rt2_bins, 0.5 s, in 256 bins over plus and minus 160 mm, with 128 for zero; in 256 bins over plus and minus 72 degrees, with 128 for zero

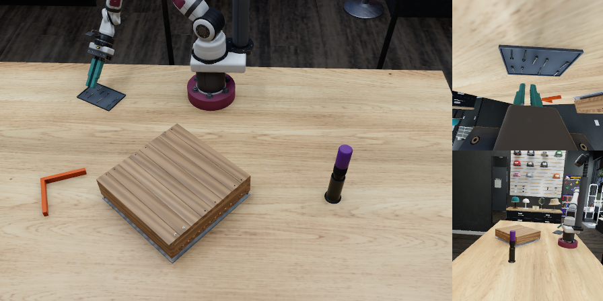R 24 -418 59, 65 -29 -70, 46 89 5, 10. Camera 1241 123 1080, -67 -4 -74, -5 100 -1

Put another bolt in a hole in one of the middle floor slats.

0 124 123 115 126 130 126 223
